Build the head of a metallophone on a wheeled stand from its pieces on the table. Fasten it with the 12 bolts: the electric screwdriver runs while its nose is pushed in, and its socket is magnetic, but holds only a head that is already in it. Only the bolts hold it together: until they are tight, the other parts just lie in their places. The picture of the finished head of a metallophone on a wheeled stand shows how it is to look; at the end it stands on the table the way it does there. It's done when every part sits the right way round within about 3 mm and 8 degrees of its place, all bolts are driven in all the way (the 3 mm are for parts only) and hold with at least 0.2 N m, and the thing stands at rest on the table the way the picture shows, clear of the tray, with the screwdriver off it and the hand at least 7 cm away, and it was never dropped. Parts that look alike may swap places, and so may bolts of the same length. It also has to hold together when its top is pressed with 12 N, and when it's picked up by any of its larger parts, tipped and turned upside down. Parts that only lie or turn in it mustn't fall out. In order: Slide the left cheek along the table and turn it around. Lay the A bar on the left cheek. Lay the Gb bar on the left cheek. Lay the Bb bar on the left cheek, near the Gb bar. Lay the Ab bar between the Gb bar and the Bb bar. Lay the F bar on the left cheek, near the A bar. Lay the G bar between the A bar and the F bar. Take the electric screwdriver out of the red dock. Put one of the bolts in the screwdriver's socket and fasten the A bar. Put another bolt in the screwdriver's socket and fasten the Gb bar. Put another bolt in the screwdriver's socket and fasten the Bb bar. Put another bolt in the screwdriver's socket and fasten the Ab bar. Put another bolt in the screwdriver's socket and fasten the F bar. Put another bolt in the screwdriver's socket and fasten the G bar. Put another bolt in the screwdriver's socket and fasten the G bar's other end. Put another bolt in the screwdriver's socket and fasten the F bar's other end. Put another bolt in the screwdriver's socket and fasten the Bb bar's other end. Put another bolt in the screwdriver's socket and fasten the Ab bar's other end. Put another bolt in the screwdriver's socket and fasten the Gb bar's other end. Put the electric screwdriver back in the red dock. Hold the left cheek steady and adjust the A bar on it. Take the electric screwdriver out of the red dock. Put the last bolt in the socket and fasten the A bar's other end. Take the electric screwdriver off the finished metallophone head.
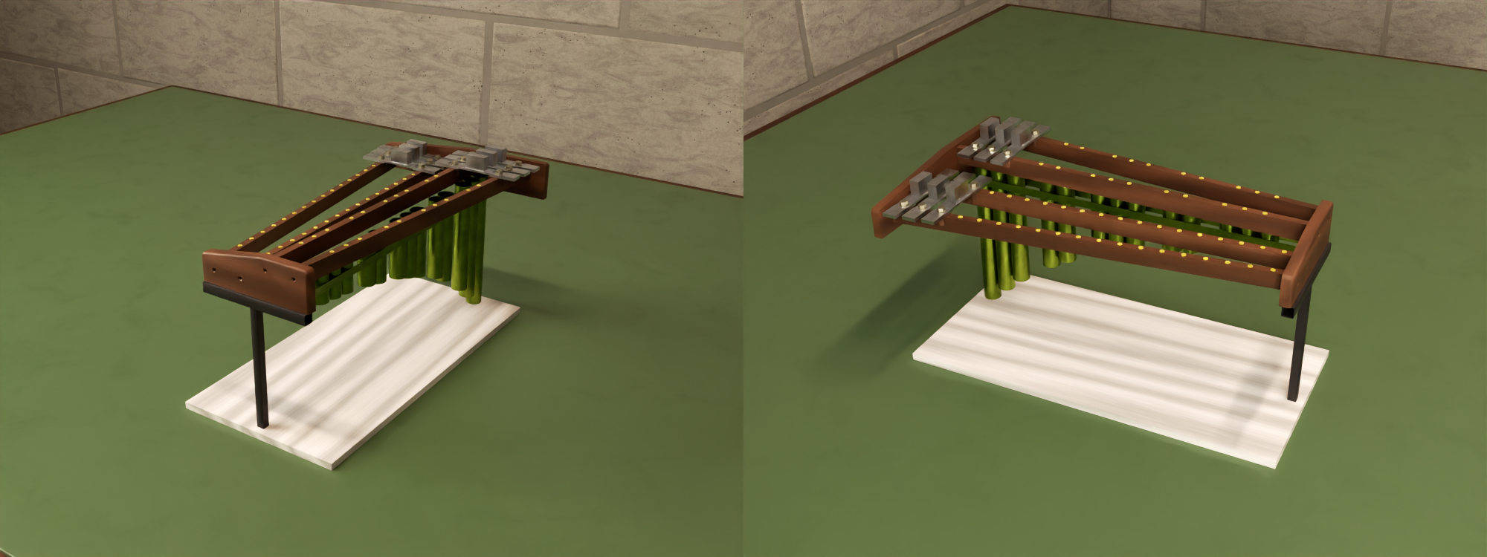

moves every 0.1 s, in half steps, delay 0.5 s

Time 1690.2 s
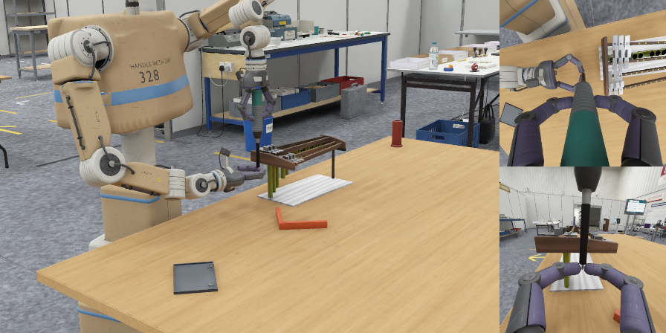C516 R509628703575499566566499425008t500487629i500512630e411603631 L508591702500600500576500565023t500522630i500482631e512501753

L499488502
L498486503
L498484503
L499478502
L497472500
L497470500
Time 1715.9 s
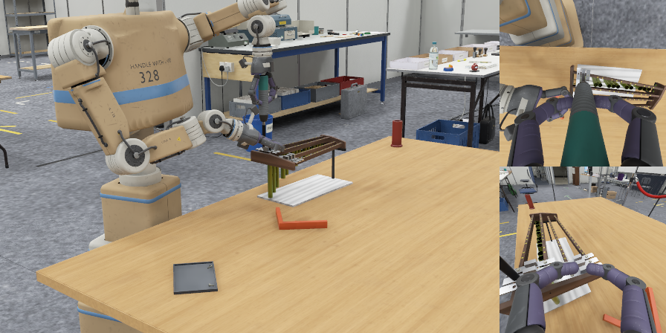C516 R525613709585542533537500407010t500486630i500512630e423601649 L514585733498600497560504580023t500522630i500481631e519508787

L520510526482500519500
L517508521486500515500
L509502512494500508500
L499494504
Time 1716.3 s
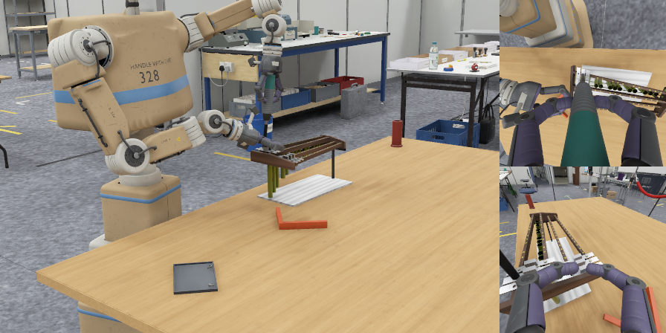C516 R525613709585542533537500407010t500486630i500512630e423602649 L519586739484597482558524578024t500521630i500481631e516510802

L498484503
L501474506
L504464505
L504464505e494474495
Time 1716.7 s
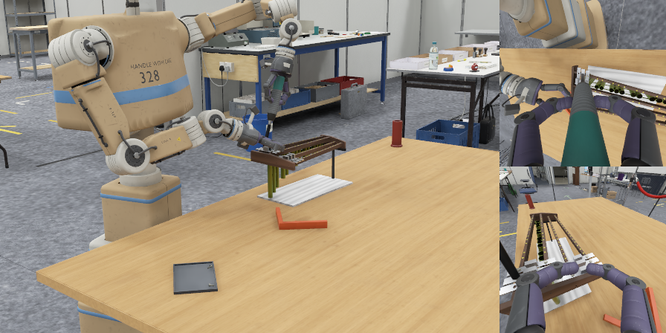C516 R525613709585542533537499407010t500486630i500512630e423602649 L522587742475593473555536575024t500521630i500481631e514514809

L502474504
L499488502
hold
hold
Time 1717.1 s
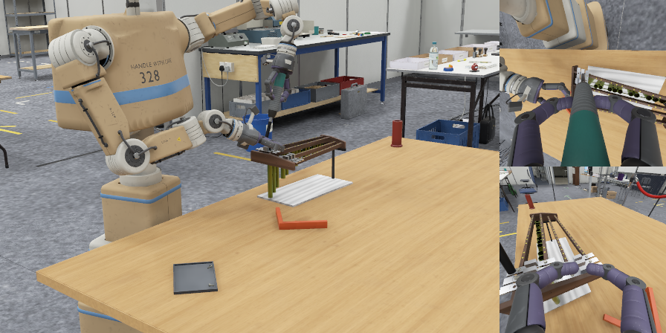C516 R525613709585542533537500407010t500486630i500512630e422602649 L523583743475593474555536575023t500522630i500481631e513512809

hold
hold
hold
hold
hold
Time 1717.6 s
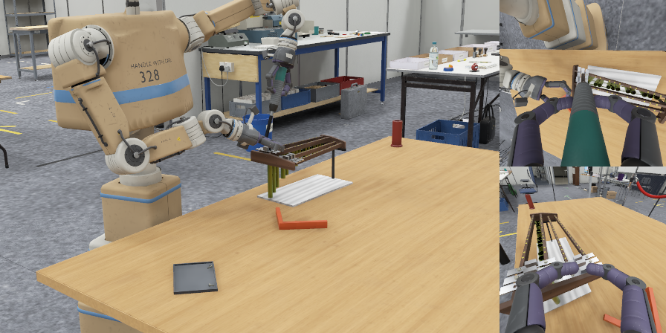C516 R525613709585542533537500407010t500486630i500512630e422602649 L523580744475593475555535576023t500522630i500481631e512509809

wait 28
R493494492495496496500 L499492489504504495500
R487490475482486491500 L504482468511510486500e506462449
R477488452465474486500 L509470446517516478500e505436412
R468492430450460479500 L511462430524522473500
R462494415438450475500e501466372 L511464430525522471500e487432379
R461494407431444472500 L511470443521520473500e477442396
R459496405427442474500 L508478463513514480500
